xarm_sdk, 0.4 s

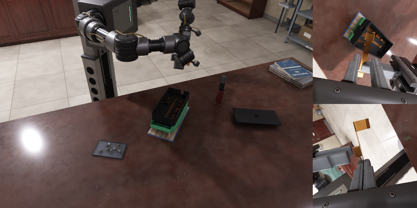R 526 -102 275, -44 72 -54, 13 -55 -83, 0. L 542 -64 292, 12 -55 -83, 43 -72 54, 22. Base. Camera 916 -1203 922, -33 70 -64, 91 42 0
right.set_servo_cartesian([525.7, -101.6, 275.4, -123.4, 8.5, 25.8])
right.set_gripper_position(2)
left.set_servo_cartesian([542.4, -64.0, 292.1, 146.7, 8.7, 25.5])
left.set_gripper_position(169)
base.move(0.0, 0.0, 0.0)

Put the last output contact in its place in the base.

right.set_servo_cartesian([525.9, -101.7, 275.5, -123.3, 8.5, 25.8])
right.set_gripper_position(0)
left.set_servo_cartesian([544.3, -73.1, 277.2, 146.6, 8.2, 26.1])
